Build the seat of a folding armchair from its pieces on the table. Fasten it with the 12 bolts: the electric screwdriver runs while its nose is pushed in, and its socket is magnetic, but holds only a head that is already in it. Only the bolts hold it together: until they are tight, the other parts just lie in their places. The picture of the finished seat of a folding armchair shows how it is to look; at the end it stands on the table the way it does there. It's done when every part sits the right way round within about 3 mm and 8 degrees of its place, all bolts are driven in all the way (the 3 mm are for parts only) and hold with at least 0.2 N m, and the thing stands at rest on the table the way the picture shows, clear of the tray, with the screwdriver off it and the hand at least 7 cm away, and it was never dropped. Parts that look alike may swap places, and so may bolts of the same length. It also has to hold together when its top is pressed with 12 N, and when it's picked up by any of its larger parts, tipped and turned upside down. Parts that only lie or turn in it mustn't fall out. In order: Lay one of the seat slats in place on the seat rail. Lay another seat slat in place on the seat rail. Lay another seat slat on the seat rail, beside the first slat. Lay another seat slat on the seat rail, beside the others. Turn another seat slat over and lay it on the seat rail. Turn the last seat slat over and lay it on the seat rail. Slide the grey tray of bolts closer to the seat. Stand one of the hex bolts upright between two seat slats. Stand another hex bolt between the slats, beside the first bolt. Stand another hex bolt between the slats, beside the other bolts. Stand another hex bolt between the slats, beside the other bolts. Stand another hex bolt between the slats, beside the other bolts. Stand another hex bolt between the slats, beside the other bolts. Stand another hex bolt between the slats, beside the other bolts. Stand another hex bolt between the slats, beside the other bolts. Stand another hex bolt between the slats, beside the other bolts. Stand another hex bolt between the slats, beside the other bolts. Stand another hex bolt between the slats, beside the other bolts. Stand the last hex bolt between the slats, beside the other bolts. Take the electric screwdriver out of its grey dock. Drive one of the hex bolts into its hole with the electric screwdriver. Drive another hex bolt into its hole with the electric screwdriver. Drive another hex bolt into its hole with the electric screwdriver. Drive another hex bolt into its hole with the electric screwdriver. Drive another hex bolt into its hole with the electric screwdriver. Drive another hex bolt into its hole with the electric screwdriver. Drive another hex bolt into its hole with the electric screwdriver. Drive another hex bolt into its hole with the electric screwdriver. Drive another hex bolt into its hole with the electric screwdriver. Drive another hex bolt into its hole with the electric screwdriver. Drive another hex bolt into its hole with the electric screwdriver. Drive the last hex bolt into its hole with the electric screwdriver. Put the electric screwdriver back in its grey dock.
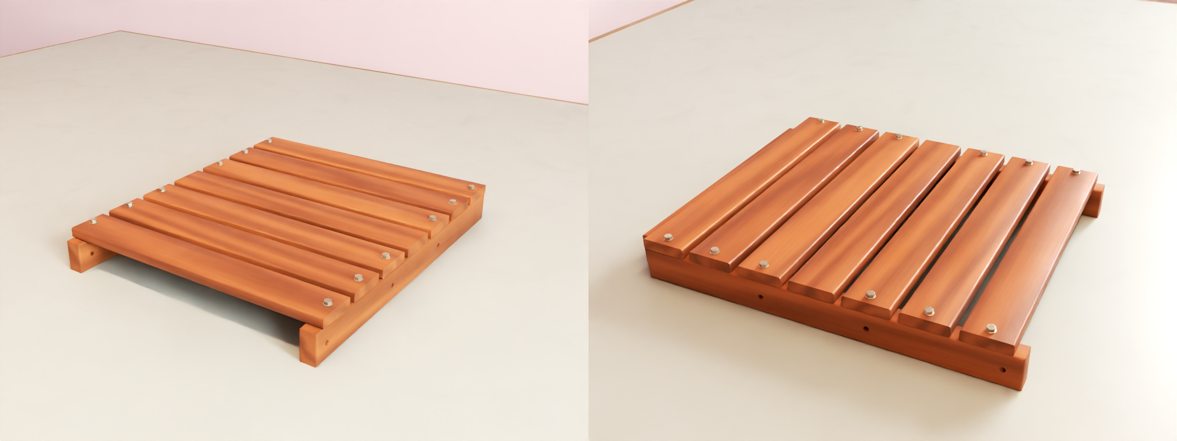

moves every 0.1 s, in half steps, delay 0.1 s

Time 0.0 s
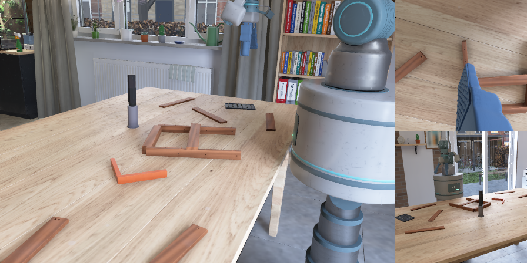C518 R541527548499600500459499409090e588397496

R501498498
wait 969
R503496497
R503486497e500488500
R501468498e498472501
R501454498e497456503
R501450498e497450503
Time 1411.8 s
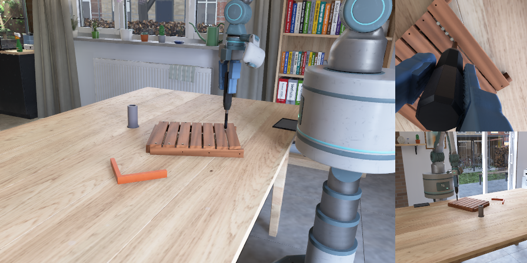C518 R529557528497600498555500416029e563404520

hold
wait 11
R502498501
hold
R500498500
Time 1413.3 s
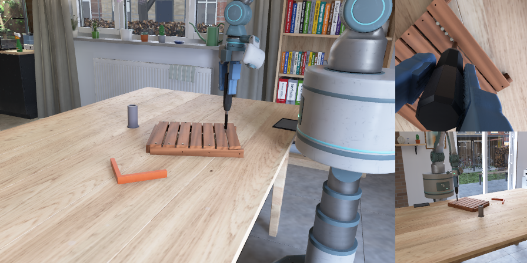C518 R529557528497600498554500416029e563404520

hold
R502498499
R502498499
hold
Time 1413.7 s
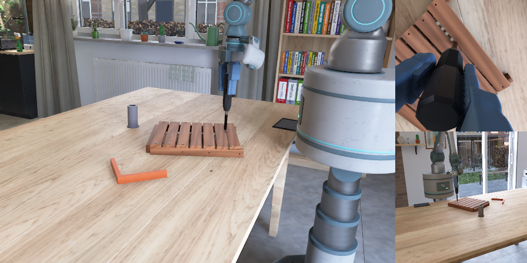C518 R528558528497600498554500416029e562404520

R502498501
hold
hold
hold
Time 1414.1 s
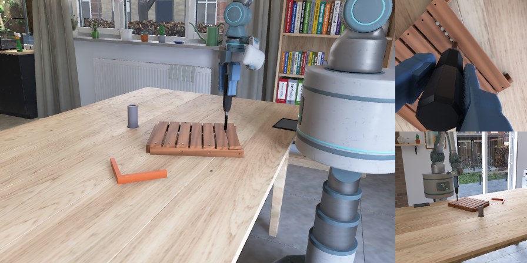C518 R528558528497600498554500416029e562404520

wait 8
R502494499
hold
R500490500
R500488500
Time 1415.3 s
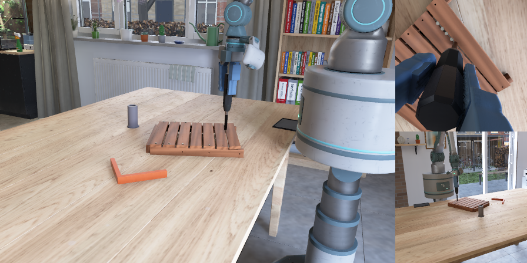C518 R528557528497600498555500416029e563404520

R500484500
R502480499
R501476502
R498472506
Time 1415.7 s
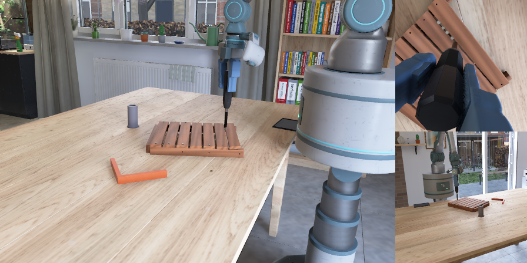C518 R528554528497600498554500416029e566402519

R487474517
R473478532
R460486549
R450492561501500502500
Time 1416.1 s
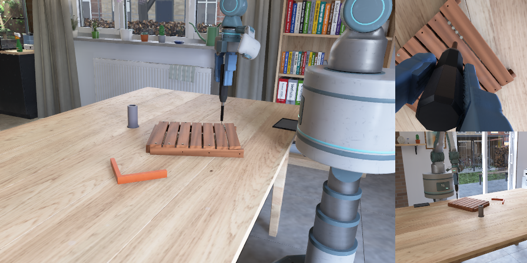C518 R522550535497600497555499416029e566402521

R452496561501500502500
R461500552
R474502534
R485502519
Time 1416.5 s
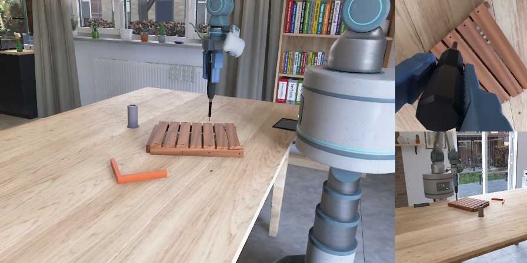C518 R513551546496600497555500416029e563406527

R494500507
hold
hold
R502496499
hold
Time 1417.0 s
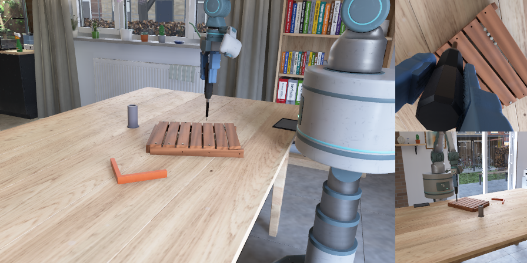C518 R512551547496600497555500416029e562407528

hold
hold
hold
hold
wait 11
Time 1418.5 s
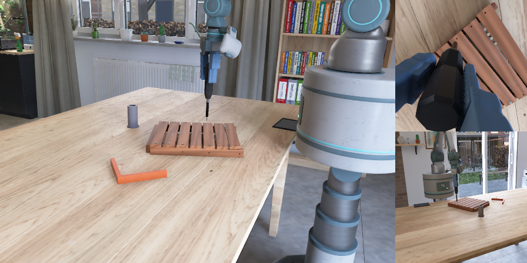C518 R512551547496600497555500416029e562407528

hold
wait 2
R502498501
R506502502
R508504502
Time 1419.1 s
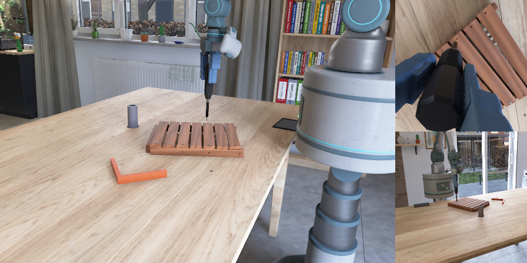C518 R513552547496600498555500416029e562407528

R508506500
R506504500
hold
R502498499
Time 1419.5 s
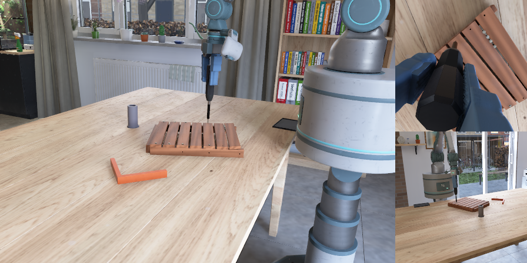C518 R514554547496600498555500416029e561407529

R502498499
R502500499
hold
R502498501
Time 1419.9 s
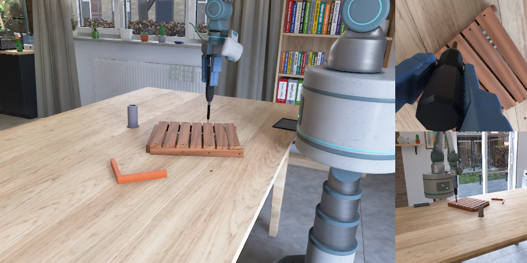C518 R514554547496600498555500416029e561408529

R502498501
R502500499
R502504499
R502496499
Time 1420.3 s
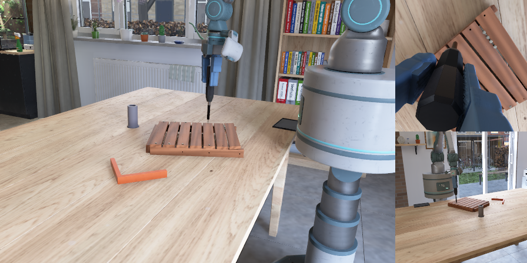C518 R514554547496600498555500416029e560408529

hold
hold
hold
hold
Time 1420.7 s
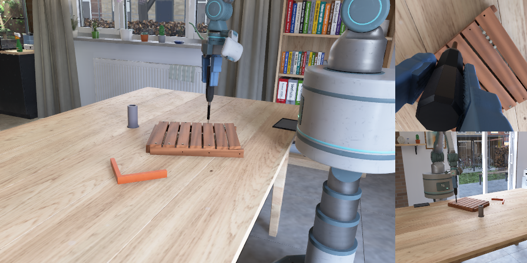C518 R514554547496600498555500416029e561408529

hold
hold
hold
hold
hold
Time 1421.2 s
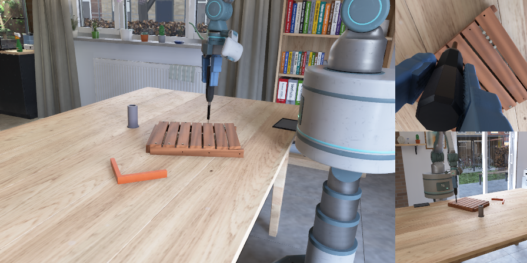C518 R514554547496600498555500416029e561408529

hold
hold
hold
hold
hold
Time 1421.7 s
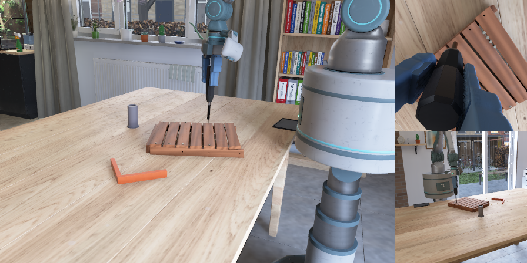C518 R514554547496600498555500416029e561408529

R500496500
R500494500
R500492500
hold
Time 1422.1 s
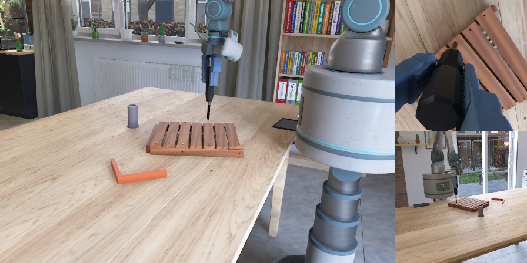C518 R514554548496600497555500416029e561408529

R500496500
hold
hold
R502498499
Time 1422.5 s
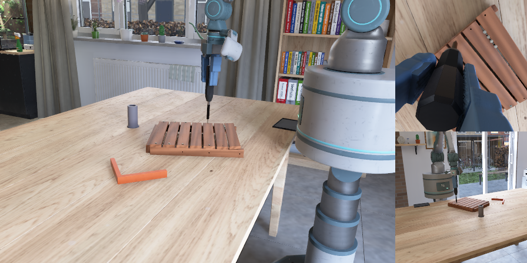C518 R513554548496600498555500416029e561408529

hold
R502498499
R502498499
R502500501
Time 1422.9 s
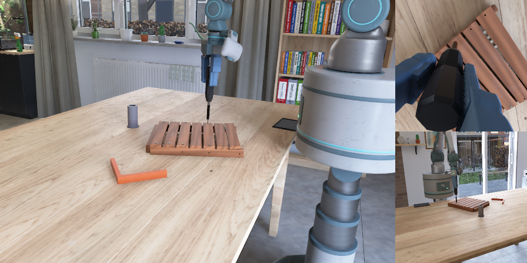C518 R513554548496600498555500416029e560408529

R502502501
R502496499
hold
hold
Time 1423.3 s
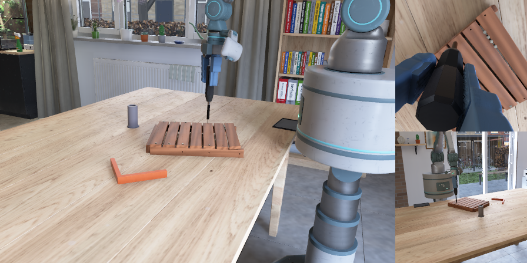C518 R513554548496600498555500416029e561408529

hold
hold
hold
hold
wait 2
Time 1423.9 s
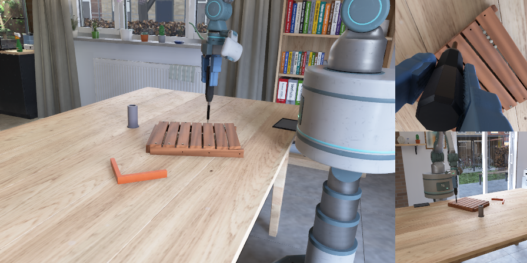C518 R513554547496600498555500416029e561408529

hold
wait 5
R502496501
hold
R502496501
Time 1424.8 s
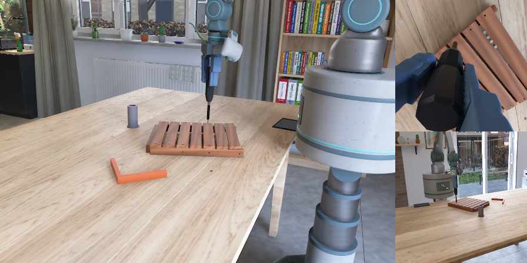C518 R513554548496600498555500416029e561408529

hold
R502498501
R502500501
R502502499
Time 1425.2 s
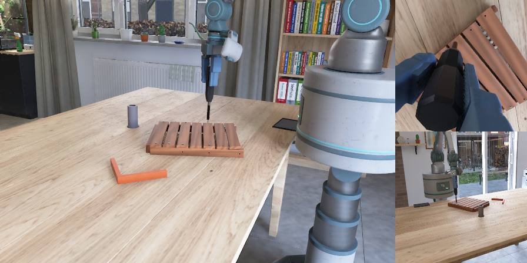C518 R514555548496600497555500416029e560408529

R502502499
R502502499
R502504501
R502504501
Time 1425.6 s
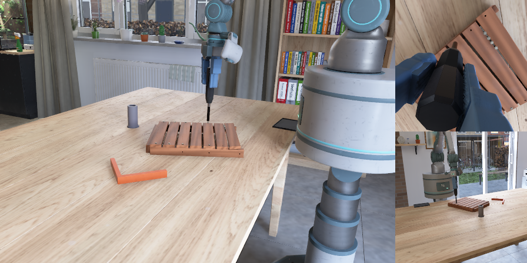C518 R514556548496600497555500416029e559409530

R502504501
R502496499
hold
hold
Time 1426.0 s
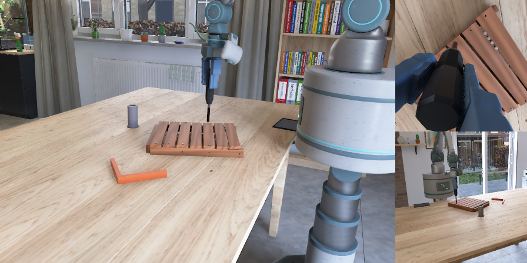C518 R514557548496600497555500416029e559409530

R502496501
hold
hold
hold
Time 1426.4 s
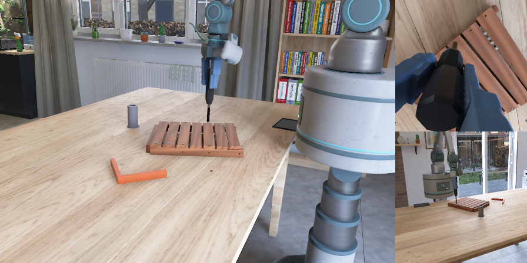C518 R514557548496600497555500416029e559409530

hold
hold
hold
R502500501
R502504501
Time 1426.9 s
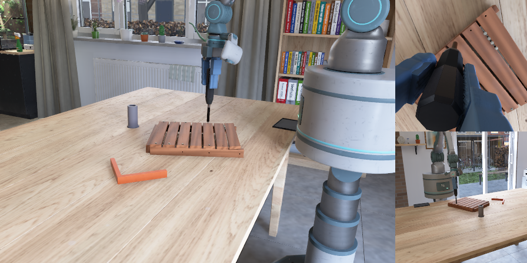C518 R514557548496600497555500416029e559409530

R502508499
R502508499
hold
R502504501
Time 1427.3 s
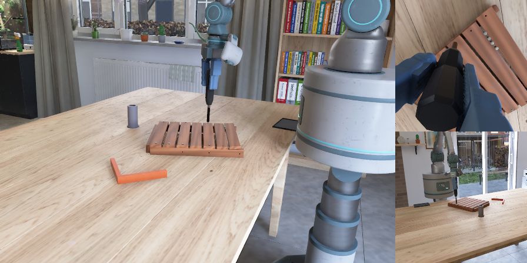C518 R514557548496600497555500416029e558410530

R502506501
R502508501
hold
hold
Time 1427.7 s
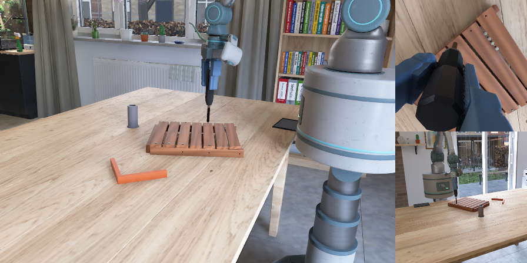C518 R514558548496600497555500416029e558410530

hold
R502508501
hold
hold
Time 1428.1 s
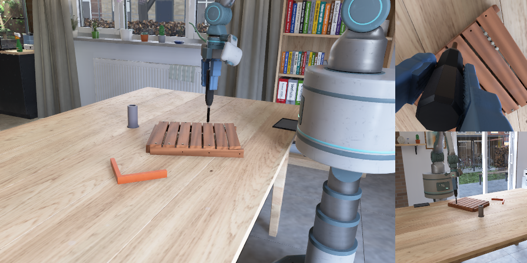C518 R514558548496600497555500416029e558410530

hold
hold
hold
hold
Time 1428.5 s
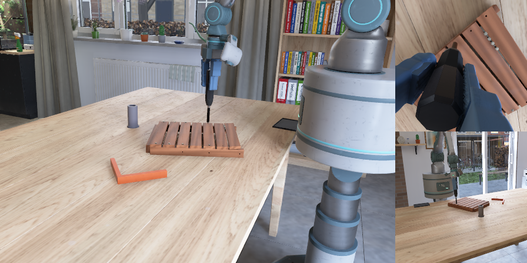C518 R513558548496600497555500416029e558411530

hold
R502508499
hold
R502508501502500501500
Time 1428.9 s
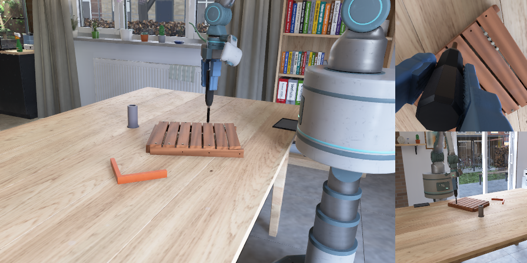C518 R513558548496600497555500416029e558411530

hold
hold
hold
hold
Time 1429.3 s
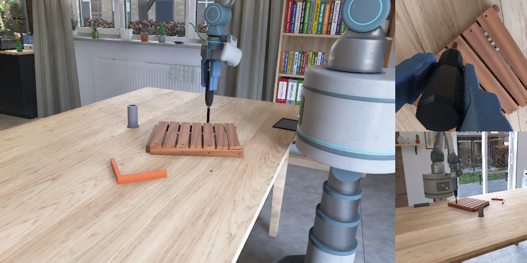C518 R513558548496600497555500416029e558411530

hold
hold
hold
hold
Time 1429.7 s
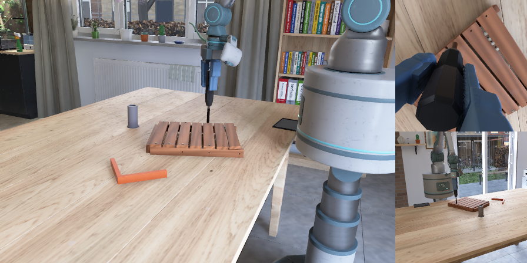C518 R513558548496600497555500416029e558411530

hold
R504508501
hold
hold
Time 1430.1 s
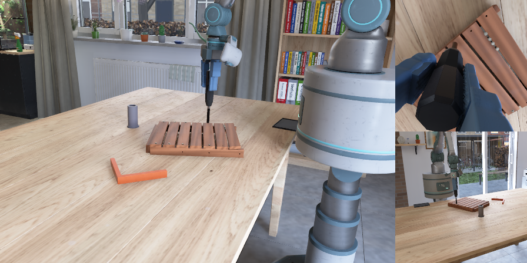C518 R514559548496600497555500416029e558411530

R502506501
hold
hold
R504508501
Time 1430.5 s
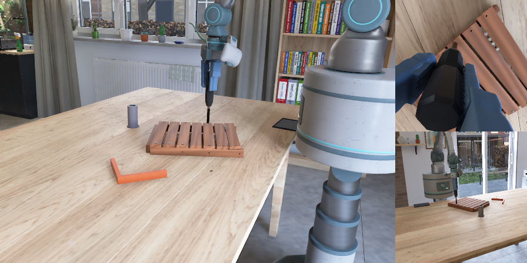C518 R513559548496600497555500416029e557411530

hold
hold
hold
hold
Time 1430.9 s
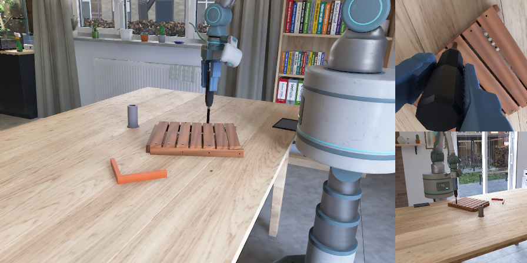C518 R513559548496600497555500416029e557411531

hold
hold
hold
R502508501
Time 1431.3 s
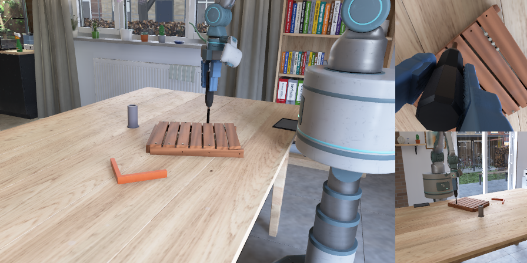C518 R513559548496600497555500416029e557411531

hold
hold
hold
hold
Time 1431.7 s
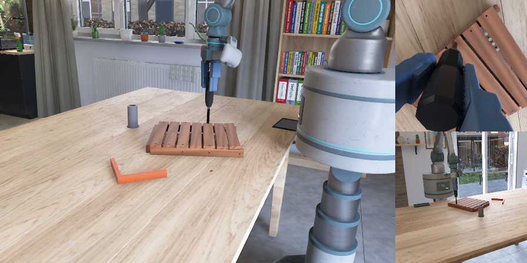C518 R513559548496600497555500416029e557411531

hold
hold
hold
hold
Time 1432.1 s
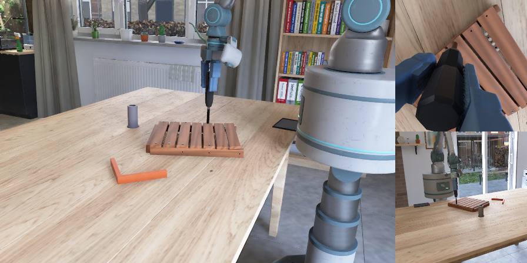C518 R513559548496600497555500416029e557411531

hold
hold
hold
hold
hold
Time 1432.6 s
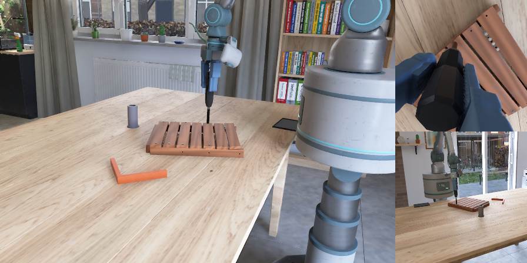C518 R513559548496600497555500416029e557411531

hold
hold
hold
hold
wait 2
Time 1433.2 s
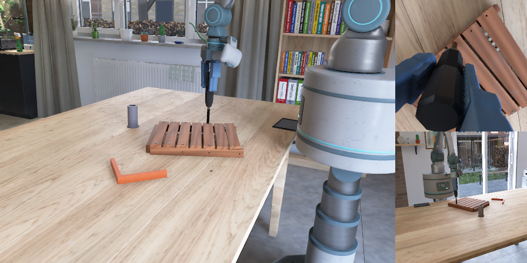C518 R513559548496600497555500416029e557411531

hold
hold
hold
hold
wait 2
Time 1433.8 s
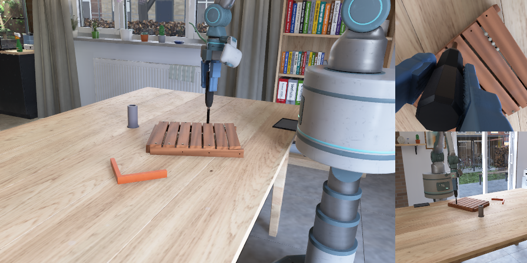C518 R513559548496600497555500416029e557411531

hold
hold
hold
hold
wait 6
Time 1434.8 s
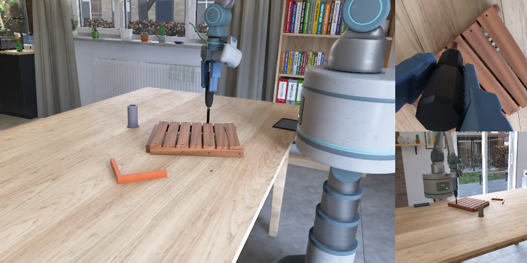C518 R513559548496600497555500416029e557411531

hold
hold
hold
hold
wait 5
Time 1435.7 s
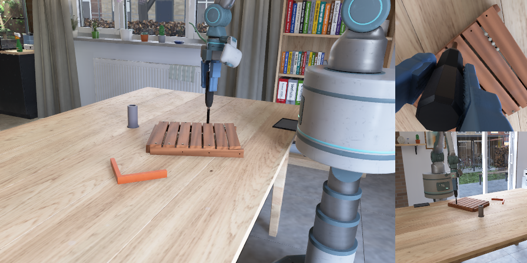C518 R513559548496600497555500416029e557411531

hold
hold
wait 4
R504504501
R504498499
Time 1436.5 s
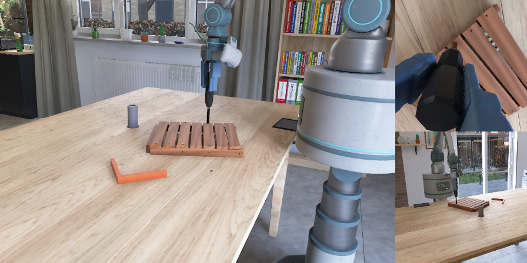C518 R513559548496600497555500416029e557411531

R498494501501500496500
R488492507497500489500
R475496514491500479500
R464498517488500474500
